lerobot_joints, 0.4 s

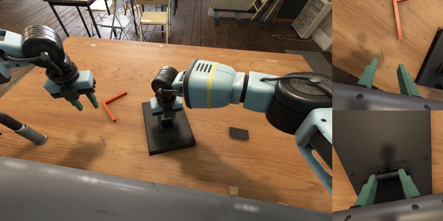R joints 108 -1 -103 74 -94 76 54, 492 60 59, 0 -1 -100, 36 -93 1, 44. L joints 142 64 -122 120 -84 77 -107, 427 320 183, 0 0 -100, 36 -93 0, 40. Torso joints 421. Base. Head 9 54. Camera 178 11 559, 58 9 -81, 16 -99 0
{"right_j1.pos": 107.7, "right_j2.pos": -0.7, "right_j3.pos": -102.8, "right_j4.pos": 73.6, "right_j5.pos": -93.9, "right_j6.pos": 75.7, "right_j7.pos": 54.3, "right_grip.pos": 40, "left_j1.pos": 141.5, "left_j2.pos": 63.6, "left_j3.pos": -122.3, "left_j4.pos": 119.7, "left_j5.pos": -83.9, "left_j6.pos": 77.2, "left_j7.pos": -106.6, "left_grip.pos": 37, "t1.pos": 421.4, "forward.pos": 0.0, "left.pos": 0.0, "turn_left.pos": 0.0, "pan.pos": 8.9, "tilt.pos": 54.1}

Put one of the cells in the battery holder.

{"right_j1.pos": 107.4, "right_j2.pos": -0.7, "right_j3.pos": -103.0, "right_j4.pos": 73.3, "right_j5.pos": -94.1, "right_j6.pos": 75.5, "right_j7.pos": 54.1, "right_grip.pos": 31, "left_j1.pos": 141.5, "left_j2.pos": 63.6, "left_j3.pos": -122.3, "left_j4.pos": 119.7, "left_j5.pos": -83.9, "left_j6.pos": 77.2, "left_j7.pos": -106.7, "left_grip.pos": 37, "t1.pos": 421.4, "forward.pos": 0.2, "left.pos": 0.2, "turn_left.pos": 0.0, "pan.pos": 8.9, "tilt.pos": 54.1}
